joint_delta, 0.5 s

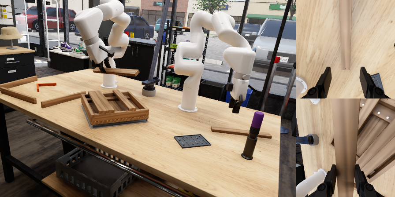R joints 77 27 -64 92 39 102 102, 436 -45 261, -45 16 -88, 89 0 -45, 37. L joints -27 -26 -35 152 -19 52 -111, 212 618 147, -1 0 -100, 90 44 -1, 58. Camera 1324 738 522, -82 -46 -34, -51 85 9

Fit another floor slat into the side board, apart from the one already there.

R895462335707442212837463 L500500501500499500501499
